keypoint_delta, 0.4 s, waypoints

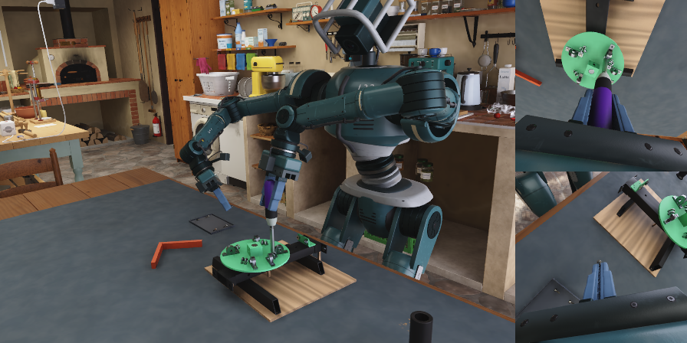R -118 476 1275, 51 78 -36, -4 -39 -92, 2. L 10 362 977, -31 94 -17, 48 -1 -88, 29. Base. Camera 584, -1 28 96, 100 5 0

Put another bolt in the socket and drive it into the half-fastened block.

R548529444550432462538440472 L500508499487501526515501475 B500500500
